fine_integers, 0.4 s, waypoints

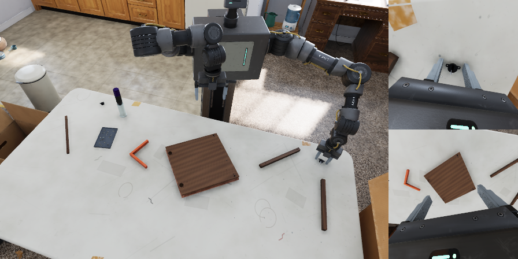R 369 -113 409, 0 0 -100, 0 100 0, 110. L 462 517 12, -1 0 -100, 61 80 0, 46. Base. Camera 1199 -230 1166, -65 4 -76, 5 100 1
36880,-11271,40850,15,-31381,-47,11000,46237,51662,1211,-10017,-29701,-26,4641,0,0,0

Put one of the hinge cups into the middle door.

36970,-11180,40793,53,-31346,-51,11000,46304,51623,1483,-10015,-29703,-23,4640,-3,0,8
